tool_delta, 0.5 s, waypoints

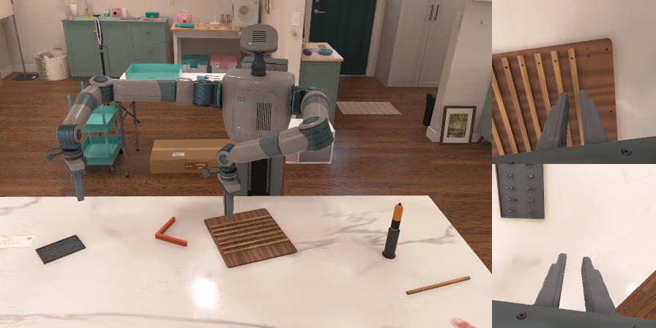R -621 890 1454, 0 100 0, -55 0 84, 24. L -43 955 1443, 1 100 0, -37 0 93, 17. Base. Camera 1775, 1 45 89, 100 -3 0

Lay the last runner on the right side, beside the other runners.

R495495495500500500500 L495496499499501500500 B479600605
